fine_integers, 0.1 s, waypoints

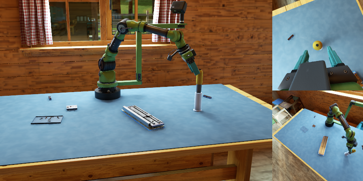R 370 444 230, 8 49 -87, 99 -15 0, 66. Camera 1844 -194 570, -94 20 -28, 20 98 0
37031,44368,23013,-20839,-17961,-5569,6551

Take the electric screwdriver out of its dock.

37027,44705,22443,-20837,-17992,-5601,6551
